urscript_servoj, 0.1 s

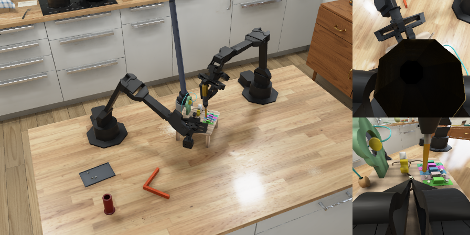R joints 41 31 91 66 83 59, 267 -41 117, -68 61 -41, 67 74 0, 2. L joints 67 11 78 1 65 -4, 253 3 232, 15 -41 -90, -94 -34 0, 28. Camera 1589 -671 1310, -73 28 -63, 37 93 -1
servoj([0.7236, 0.5347, 1.5820, 1.1526, 1.4488, 1.0260]) # right
rq_move(248) # right
servoj([1.1699, 0.1966, 1.3581, 0.0216, 1.1403, -0.0614]) # left
rq_move(148) # left

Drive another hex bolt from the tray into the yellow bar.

servoj([0.7236, 0.5373, 1.5821, 1.1529, 1.4480, 1.0238]) # right
rq_move(255) # right
servoj([1.1699, 0.1931, 1.3639, 0.0216, 1.1347, -0.0614]) # left
rq_move(168) # left
